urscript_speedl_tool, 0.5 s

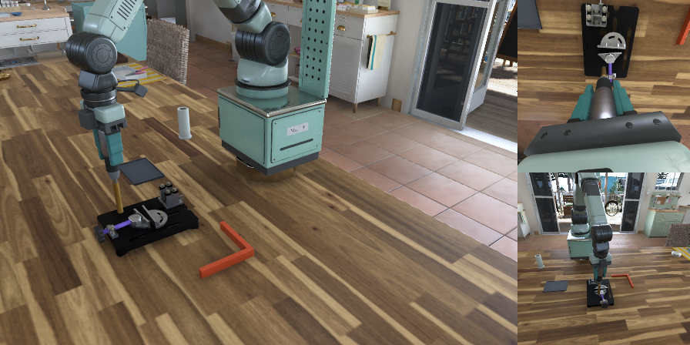R -322 407 828, 0 100 1, 75 0 -67, 34. Camera 613, 0 47 88, 100 -1 0

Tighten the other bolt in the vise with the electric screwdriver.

speedl(in_tool([0.036, -0.003, 0.021, 0.00, 0.00, 0.00]), a=5)
rq_move(255)
